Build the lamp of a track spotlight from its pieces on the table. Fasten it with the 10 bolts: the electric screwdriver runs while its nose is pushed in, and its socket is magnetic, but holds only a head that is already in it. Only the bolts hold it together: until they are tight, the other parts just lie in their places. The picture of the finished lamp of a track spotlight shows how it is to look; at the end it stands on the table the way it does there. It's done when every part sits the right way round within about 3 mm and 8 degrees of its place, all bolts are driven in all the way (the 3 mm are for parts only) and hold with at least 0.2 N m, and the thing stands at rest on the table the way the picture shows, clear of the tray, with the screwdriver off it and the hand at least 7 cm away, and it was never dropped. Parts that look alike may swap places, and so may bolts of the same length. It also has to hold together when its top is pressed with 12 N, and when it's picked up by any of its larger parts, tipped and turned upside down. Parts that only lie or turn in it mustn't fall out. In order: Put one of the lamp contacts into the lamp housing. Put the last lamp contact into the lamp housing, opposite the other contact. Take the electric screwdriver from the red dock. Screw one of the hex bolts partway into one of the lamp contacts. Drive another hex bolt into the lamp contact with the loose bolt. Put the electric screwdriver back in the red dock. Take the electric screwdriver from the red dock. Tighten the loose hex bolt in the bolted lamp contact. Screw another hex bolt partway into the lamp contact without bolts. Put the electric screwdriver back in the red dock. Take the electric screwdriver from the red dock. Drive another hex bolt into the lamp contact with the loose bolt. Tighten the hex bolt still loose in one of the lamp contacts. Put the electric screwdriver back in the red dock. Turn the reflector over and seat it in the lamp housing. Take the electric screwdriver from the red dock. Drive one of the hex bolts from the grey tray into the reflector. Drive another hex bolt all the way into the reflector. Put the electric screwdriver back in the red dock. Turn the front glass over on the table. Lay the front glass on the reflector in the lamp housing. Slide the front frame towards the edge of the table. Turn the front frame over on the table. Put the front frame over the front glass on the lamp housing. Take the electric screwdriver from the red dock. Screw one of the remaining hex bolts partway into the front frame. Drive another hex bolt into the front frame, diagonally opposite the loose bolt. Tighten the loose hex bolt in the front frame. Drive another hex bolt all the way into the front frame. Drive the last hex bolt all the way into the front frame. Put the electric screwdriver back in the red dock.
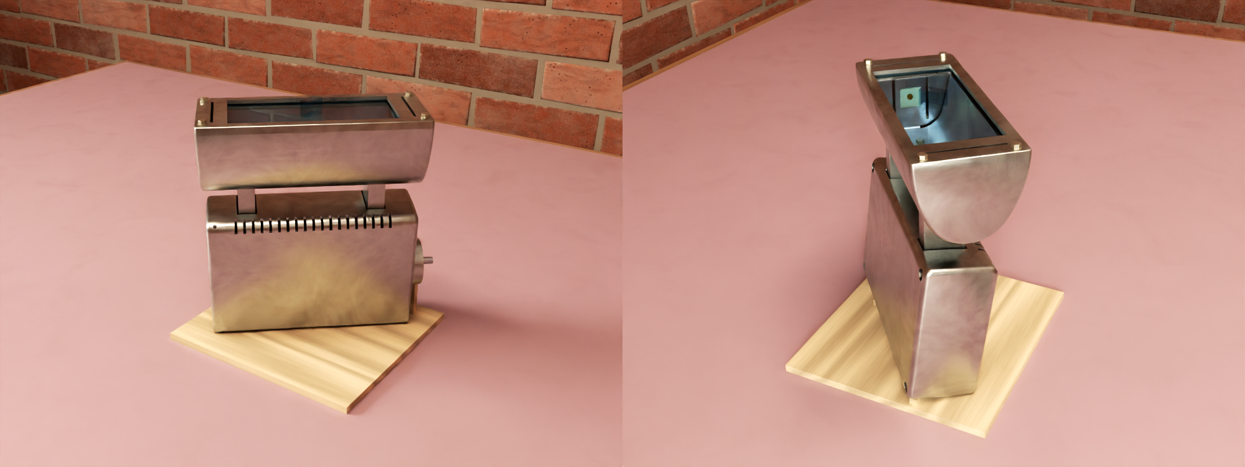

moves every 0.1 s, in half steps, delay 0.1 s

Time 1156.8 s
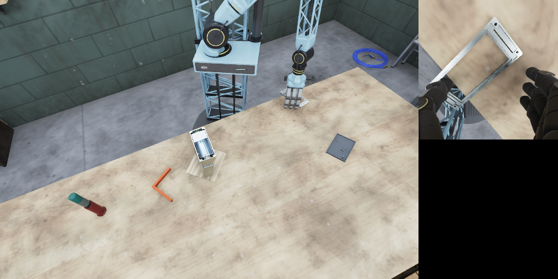C555 R605733484498600492479491403131t500422676i530575678m500576678r470576678e587552512

hold
Re496498484
hold
Re495498486
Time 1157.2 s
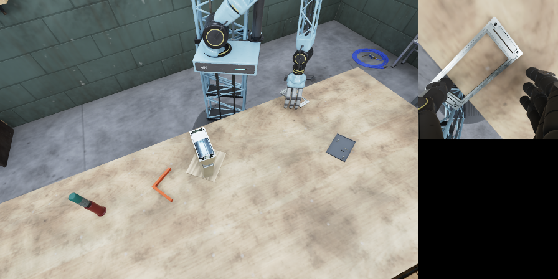C555 R605733484498600492479491403131t500422676i530575678m500576678r470576678e587552509

hold
Re495498486
hold
Re496498484
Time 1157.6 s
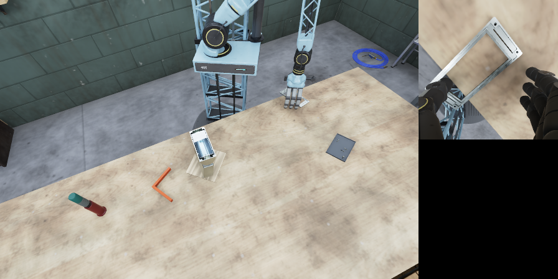C555 R605733485498600492479491403131t500422676i530575678m500576678r470576678e586551506

hold
Re498498486
hold
R497498497e495498488
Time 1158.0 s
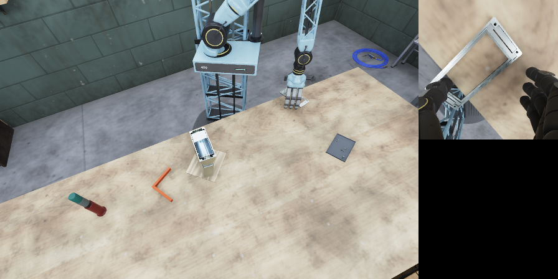C555 R605733485498600492479491403131t500422676i530575678m500576678r470576678e585551504

R497492494
R497484494
R499476496
R499466496
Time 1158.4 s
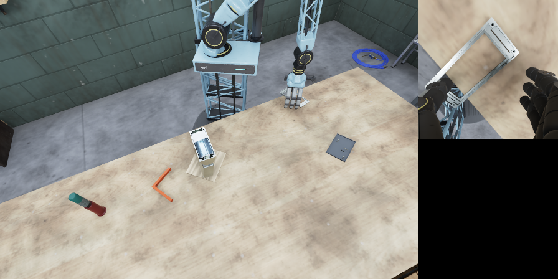C555 R605731483498600492479491403131t500422676i530575678m500576678r470576678e582549502

R500450497
R499434499
R500420500e429444498
R500412500
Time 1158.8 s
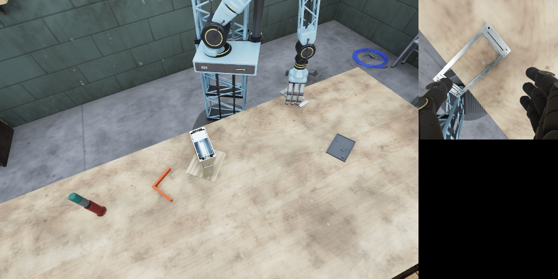C555 R605719483499600492479491403131t500422676i530575678m500576678r470576678e570538503

R499406499
R500404500
R500406500
R500408500e413458507
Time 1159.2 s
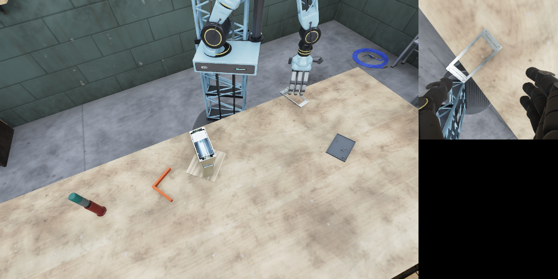C555 R604698483499600491479491403131t500422676i530575678m500576678r470576678e551526505

R499410496e417464498
R495416486501502501500
R488432473501508501500
R482450457500512500500
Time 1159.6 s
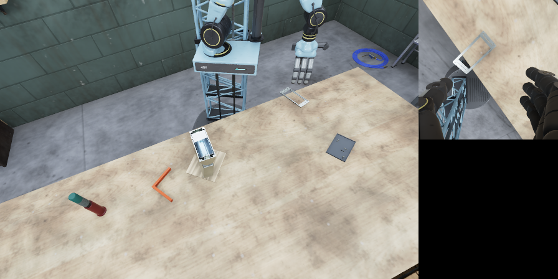C555 R604679481499600491478491403131t500422676i530575678m500576678r470576678e534519506

R472470438500516500500
R464488424501520501500
R458498416500524503500
R451500418499524501500
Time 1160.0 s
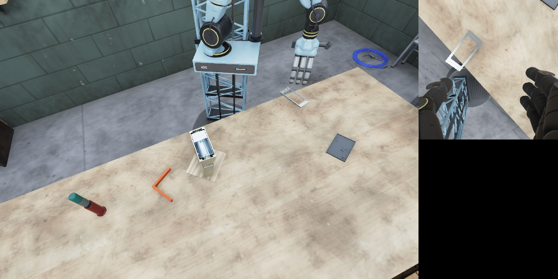C555 R597674467497600492465492407131t500422676i530575678m500576678r470576678e529518504

R445498420500524500500
R443498422500524500500
R442500423499524501500
R439500429499524501500
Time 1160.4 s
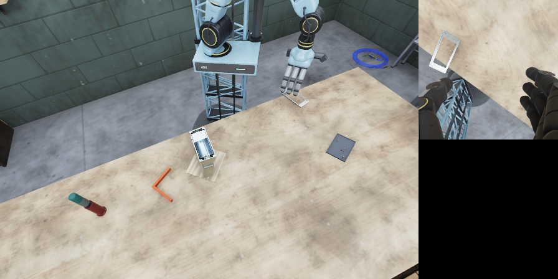C555 R585674449496600493448492415131t500422676i530575678m500576678r470576678e526518499

R432498432499524501500
R426498432499524501500
R426500435499524501500
R424500439499526501500
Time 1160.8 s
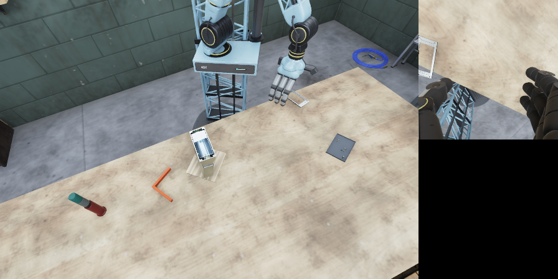C555 R570674434494600494434492426131t500422676i530575678m500576678r470576678e523518496

R423500444499526501500
R420500446499524501500
R417500449499524501500
R415500456499524501500
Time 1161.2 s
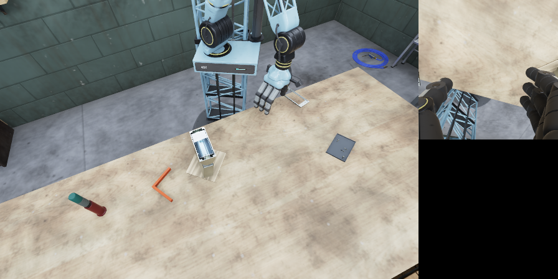C555 R553674422493600495421492439131t500422676i530575678m500576678r470576678e520518492

R412500462500524500500
R409500464500524500500
R408500468499524501500
R406500473499524501500
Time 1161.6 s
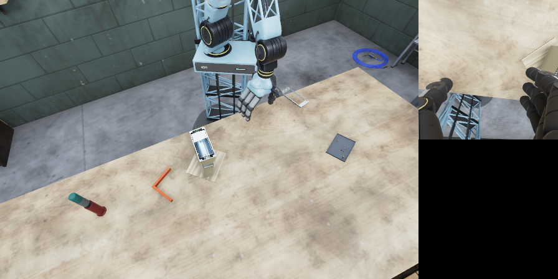C555 R536674415493600497412492453131t500422676i530575678m500576678r470576678e516518490

R407500477499524501500
R407502480499524501500
R406502484500524503500
R403500489500524503500
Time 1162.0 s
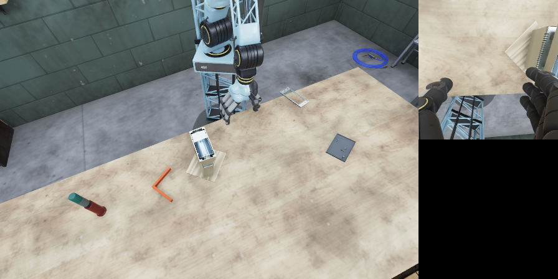C555 R514674409492600498404492472131t500422676i530575678m500576678r470576678e511518486

R404500494500524500500
R405500498500524500500
R411500501500522503500
R422500502500520503500
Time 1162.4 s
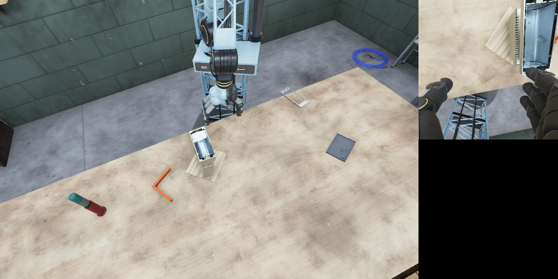C555 R493674408492600499401492490131t500422676i530575678m500576678r470576678e506519484

R439500502499516501500
R458500501500510500500
R477500502
R492500500500502503500
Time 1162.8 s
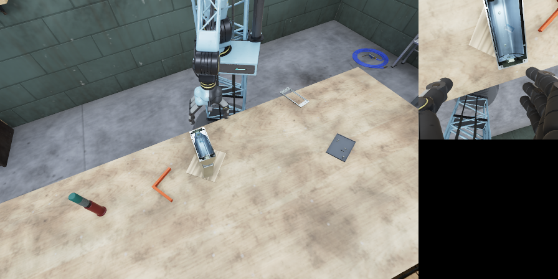C555 R481674408492600500400492500131t500422676i530575678m500576678r470576678e504519483

hold
hold
hold
hold
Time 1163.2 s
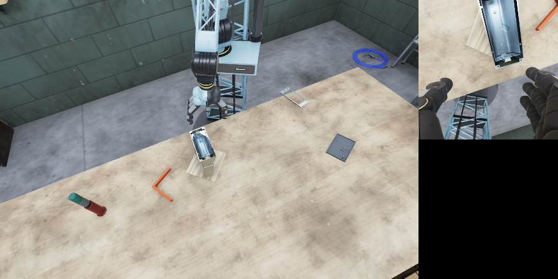C555 R480674408491600500400491501131t500422676i530575678m500576678r470576678e504519483

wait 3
R501500501 B500500503
R507500499500498500500 B500500509
R516500499500496500500 B500500514
R520500498500496500500 B500500519
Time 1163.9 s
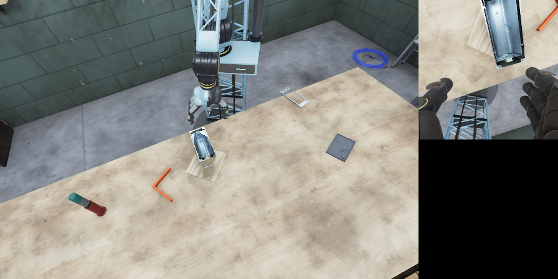C555 R484674408491600500400491498131t500422676i530575678m500576678r470576678e506519483

R520500498500496500500 B500500524
R520500498500494500500 B500500530
R521500499 B500500535
R523498501500496500500 B500500539
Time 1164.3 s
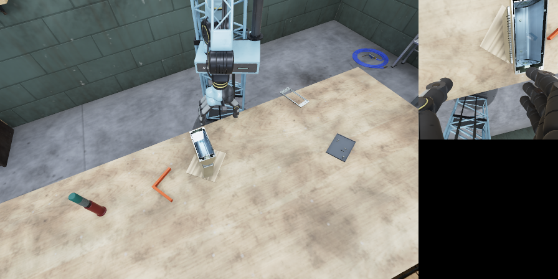C555 R498674407491600499401491486131t500422676i530575678m500576678r470576678e511519484

R520498501500496500500 B500500543
R517500501500496500500 B500500548
R518502502500496500500 B500500553
R520500504500496500500 B500500557
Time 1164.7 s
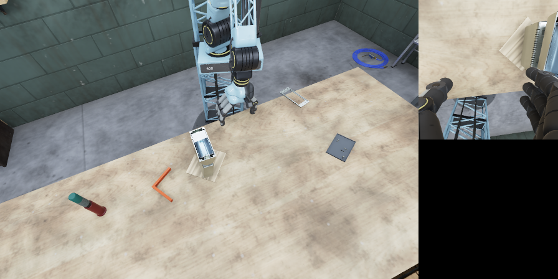C555 R520674408491600497405491470131t500422676i530575678m500576678r470576678e520519487

R518500505500496500500 B500500560
R515500505501496499500 B500500563
R513500505501496499500 B500500567
R513498505 B500500570
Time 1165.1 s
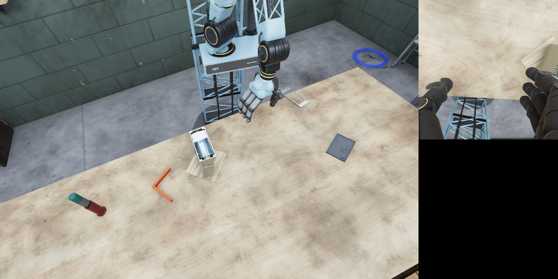C555 R547674416492600496413491451131t500422676i530575678m500576678r470576678e529519492

R513498505499498499500 B500500572
R510500505499496499500 B500500575
R508500506 B500500577
R508500506500498500500 B500500579
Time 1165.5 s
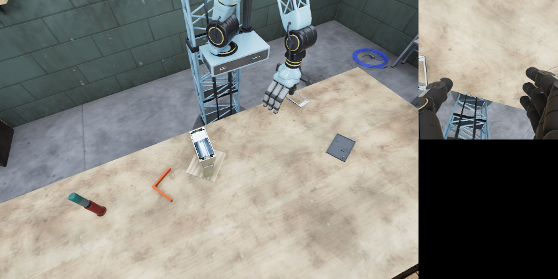C555 R575674431494600494428492431131t500422676i530575678m500576678r470576678e539519501

R505500506 B500500580
R504500504 B500500581
R503500503500498500500 B500500581
R503500503 B500500582
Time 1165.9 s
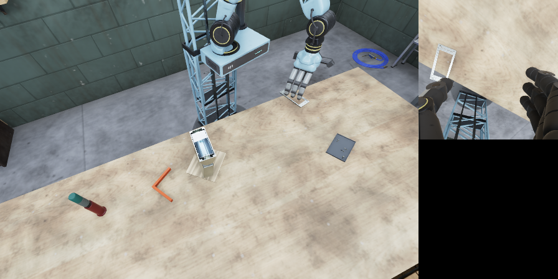C555 R599674453496600493447491415131t500422676i530575678m500576678r470576678e546519511

B500500582
B500500581
B500500580
R499500499 B500500580
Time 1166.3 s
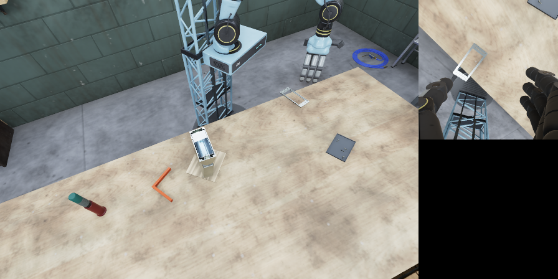C555 R617674480497600492470491405131t500422676i530575678m500576678r470576678e551519524

B500500579
R499500496500502500500 B500500576
R496500493 B500500574
R497498491500502500500 B500500572
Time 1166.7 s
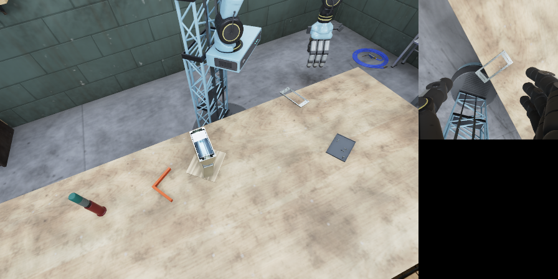C555 R627674508499600491493491401131t500422676i530575678m500576678r470576678e553519536

R497498491 B500500569
R499500490500502500500 B500500566
R499500487 B500500563
R499500487500504500500 B500500560
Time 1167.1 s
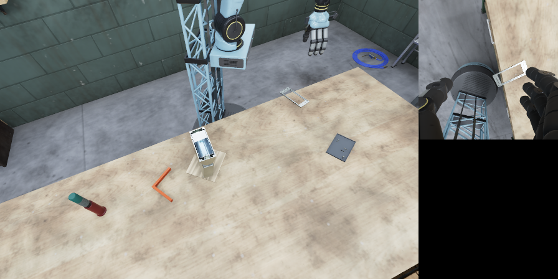C555 R630674533501600491512491401131t500422676i530575678m500576678r470576678e552519546

R499500484 B500500556
R501500483500504500500 B500500552
R501500483500504500500 B500500547
R501500483500504500500 B500500542
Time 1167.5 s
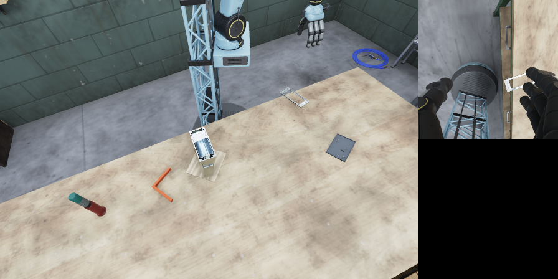C555 R629674551502600491526491404131t500422676i530575678m500576678r470576678e551519553

R502500482500504500500 B500500538
R504500480500504500500 B500500534
R504500480500504500500 B500500529
R504500480500504500500 B500500523
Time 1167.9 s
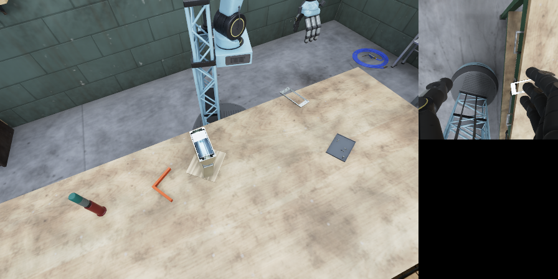C555 R627674562503600492533491406131t500422676i530575678m500576678r470576678e549519558

R504500480500504500500 B500500518
R505500479500504500500 B500500513
R504498477500504500500 B500500507
R504498477500506500500 B498500502
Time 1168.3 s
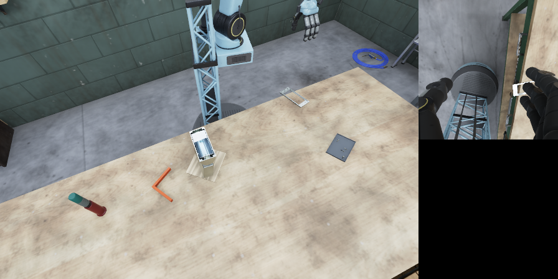C555 R627674564503600492535491407131t500422676i530575678m500576678r470576678e549519559

R504500480 B487500500
R503500486500504500500 B472500500
R496498493 B461500500
R496498496 B458500500
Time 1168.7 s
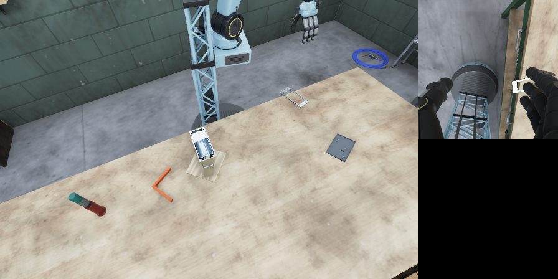C555 R620674559502600492532492406131t500422676i530575678m500576678r470576678e539519557

B465500500
B480500500
R504500499 B493500497
R507502493500502500500 B499500489
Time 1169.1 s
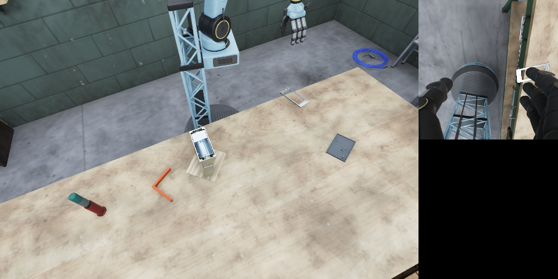C555 R607674558503600492532491406131t500422676i530575678m500576678r470576678e529519556

R504500480500504500500 B500500479
R503500468500506500500 B500500468
R504500461500508500500 B501500459
R504500458500510500500 B501500450
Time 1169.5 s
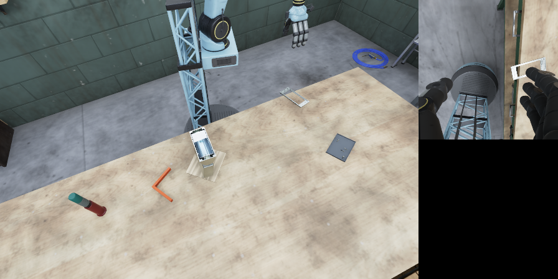C555 R609674543502600491522491403131t500422676i530575678m500576678r470576678e532519550

R501500460500510500500 B500500442
R498500466500508500500 B500500436
R497500470500506500500 B500500431
R497500476500504500500 B500500428
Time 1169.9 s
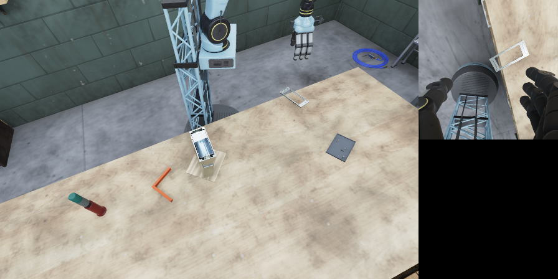C555 R608674513500600491497491400131t500422676i530575678m500576678r470576678e534519538

R495500480500504500500 B500500425
R496498487 B500500425
R497500494 B500500426
B500500429
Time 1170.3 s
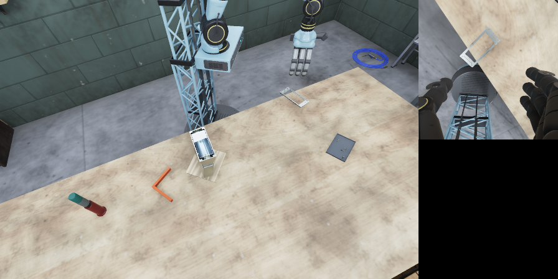C555 R598674481497600492473492404131t500422676i530575678m500576678r470576678e534519525

R501500504 B500500433
R507498510500498500500 B500500438
R511498517500496500500 B500500445
R513500520499494499500 B500500453
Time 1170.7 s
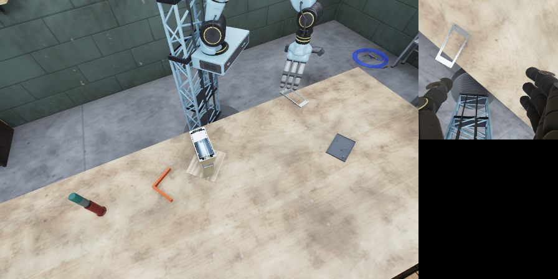C555 R586674460496600493455492411131t500422676i530575678m500576678r470576678e531519515

R518500525499494499500 B500500462
R519500529500494500500 B500500472
R523500531500492500500 B500500483
R526500533500490500500 B500500493
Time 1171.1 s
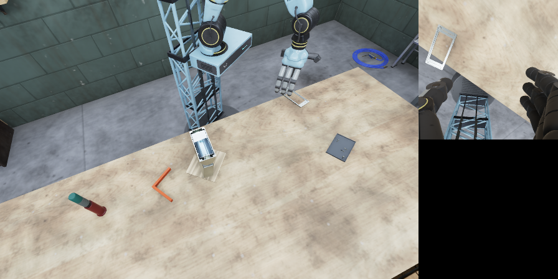C555 R582674455496600493450491414131t500422676i530575678m500576678r470576678e529519513

R523500533500490500500
R519500526500492500500
R511500515
R504500507
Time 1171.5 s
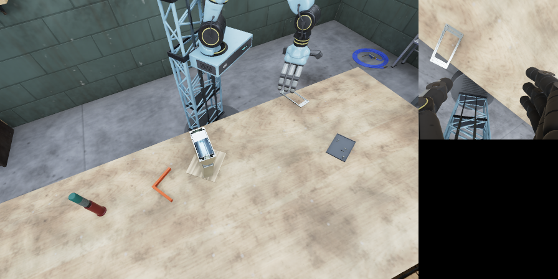C555 R586674460496600492456491411131t500422676i530575678m500576678r470576678e529519514

hold
hold
hold
hold
hold
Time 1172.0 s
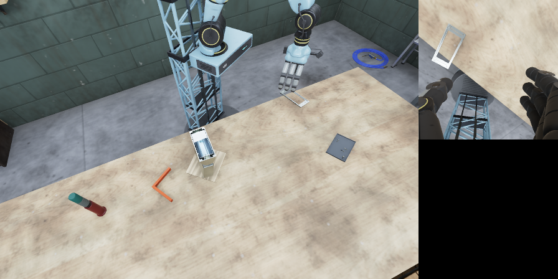C555 R586674461496600492456491411131t500422676i530575678m500576678r470576678e529519514

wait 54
R503500500500498500500t500501500m500499500r500499500
R506502500500494503500
R513504502498488507500r500501500
R520506504498480510500t500504500i500497500m500498500r500498500
R528510504498474513500t500511501i500494501m500494501r500494501
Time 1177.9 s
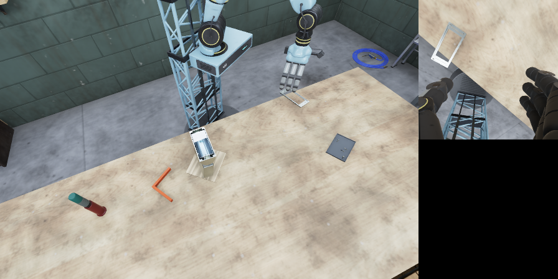C555 R588675461494599491462489408129t500423676i530575678m500575678r470576678e533520515

R534514504498466515500t500520502i500489502m500489502r500489502
R541516506496460520500t500520502i500489502m500489502r500489502
R544516509496454523500t500521500i500488501m500488501r500488501
R546518512495452524500t500511500i500493500m500494500r500493500
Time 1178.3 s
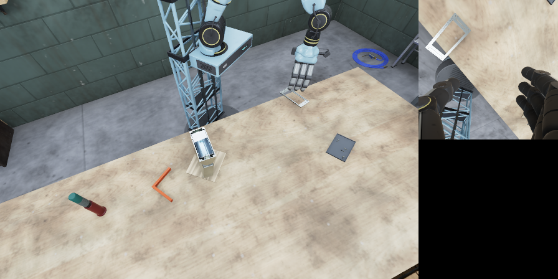C555 R596678462484598486490485402101t500441678i530565680m500564680r470565680e545525515

R546518512495450524500t500513498i500492499m500492499r500492499
R545518513498450524500t500507498i500494499m500494499r500494499
R542518516498450524500t500511498i500491499m500491499r500491499
R540520517496452525500t500507498i500492499m500492499r500491499
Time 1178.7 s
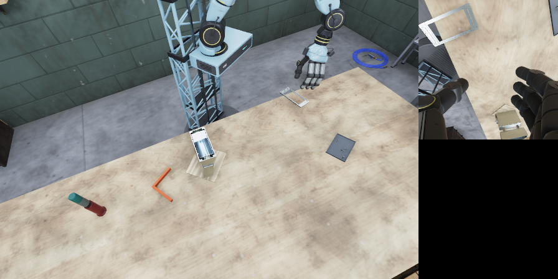C555 R606681464473593476530484406079t500453677i530555679m500555679r470556679e558532518

R539520521496450525500t500488499i500501499m500501499r500501499
R535518522496450525500t500488500i500502500m500501500r500501500
R532518525495452524500t500486500i500504500m500504500r500505500
R530518527495452524500t500498500i500497500m500497500r500498500
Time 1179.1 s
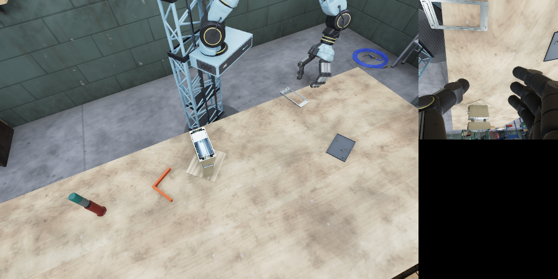C555 R613685469467587462565492424082t500448676i530553678m500553678r470553678e568538523

R527520529496450525500t500499500i500498500m500499500r500499500
R522520529498450527500t500504500i500497500m500497500r500497500
R520520530495452527500t500503500i500499500m500499500r500499500
R516520532495452527500t500509500i500496500m500495500r500496500
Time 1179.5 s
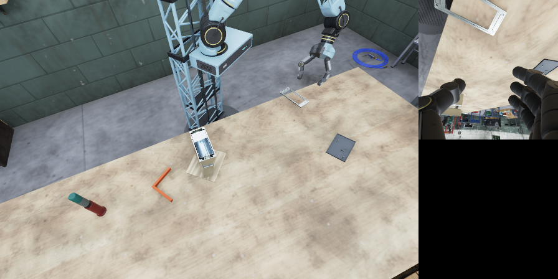C555 R619689474468579448588506453081t500447676i530551678m500551678r470552678e574544530

R513520534495452527500t500518498i500491499m500490499r500491499
R506518536495452527500t500518497i500490499m500490499r500490499
R503518535495452527500t500524495i500485498m500485498r500485498
R499518540495452527500t500517497i500487499m500487499r500487499
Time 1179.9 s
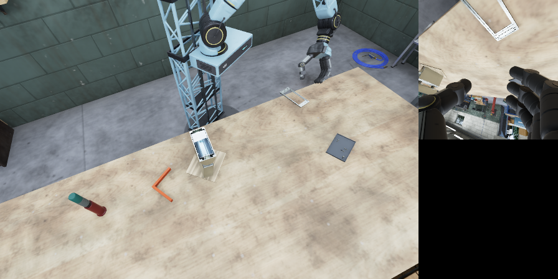C555 R622694482474571435596524487056t500463674i530543677m500542677r470543677e578548538

R496518539493452528500t500493502i500498501m500499501r500498501
R491518541493454528500t500490503i500502501m500502501r500502501
R487520539492454527500t500490503i500502501m500502501r500502501
R483520540492452527500t500503501i500498500m500498500r500498500
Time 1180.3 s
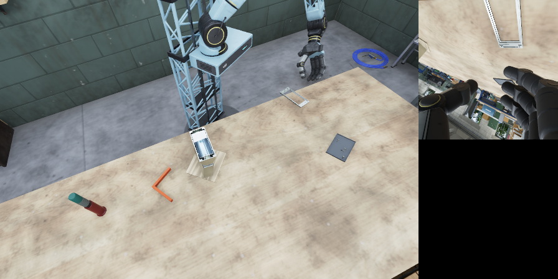C555 R621697490485563424588544519049t500464675i530537678m500537678r470537678e579551547

R479518542492452529500t500511498i500494499m500494499r500494499
R474518543492454529500t500519496i500492499m500491499r500491499
R472518540491454528500t500524493i500489498m500488498r500488498
R469518540491454528500t500515496i500492499m500492499r500492499
